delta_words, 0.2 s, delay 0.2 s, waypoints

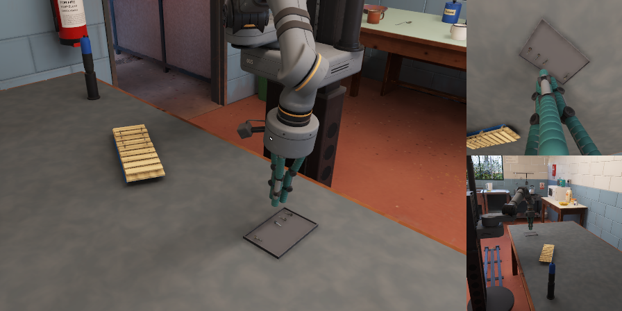R 102 534 769, -8 99 11, 60 13 -79, 11. Base. Camera 612, 1 49 87, 100 -1 0

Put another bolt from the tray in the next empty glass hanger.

R right 1 down 14 tipaway 0 B500500500
